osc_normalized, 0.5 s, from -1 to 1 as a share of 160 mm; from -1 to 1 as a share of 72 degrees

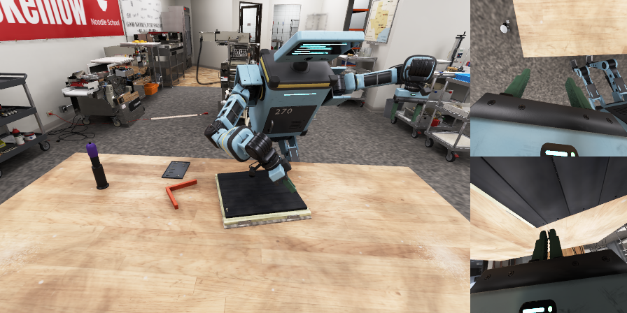R 634 -208 89, 15 61 -78, -97 26 1, 6. L 440 371 257, 0 0 -100, -50 -86 0, 71. Base. Camera 1292 -552 594, -87 17 -47, 19 98 1

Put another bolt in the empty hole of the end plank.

[0.109, 0.141, -0.148, 0.060, -0.022, 0.005, 1.00, 0.000, 0.000, 0.000, 0.000, 0.000, 0.000, -0.29, 0.000, 0.000, 0.000]
